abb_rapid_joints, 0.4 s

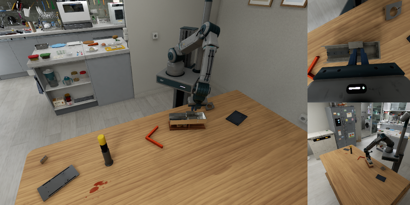R joints -67 49 -33 99 28 66 164, 373 317 147, -32 -23 -92, -60 80 1, 11. Torso joints 572. Base. Camera 1205 577 811, -66 -47 -59, -57 82 -2
MoveAbsJ [-66.8,49.1,-32.7,98.9,28.1,65.5,163.7], vmax, fine, tool0;
g_MoveTo 11.1;
Set_torso [572.4];
Set_base [0.0,0.0,0.0];

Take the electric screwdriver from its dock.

MoveAbsJ [-68.0,49.2,-34.6,98.6,28.9,66.9,163.0], vmax, fine, tool0;
